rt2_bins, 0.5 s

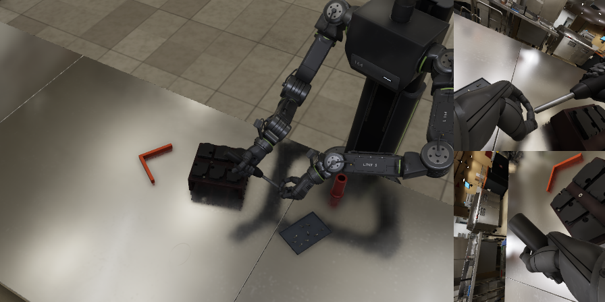R 741 -55 213, 86 51 2, 39 -63 -67, 0, tips 29 54 86, 16 30 60, 5 28 60, -7 25 56, -18 24 55. L 628 14 105, 30 -82 -49, -84 -47 28, 0, tips 14 -33 90, 16 -43 92, 6 -36 57, -8 -35 50, -18 -34 46. Base. Camera 1361 515 1326, -45 -46 -76, -71 71 0

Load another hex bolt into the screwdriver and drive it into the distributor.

0 128 128 128 128 128 128 255 128 127 129 128 128 128 128 128 128 128 128 128 128 128 128 129 128 129 128 128 128 255 128 128 128 128 128 128 128 128 128 128 128 128 128 128 128 128 128 128
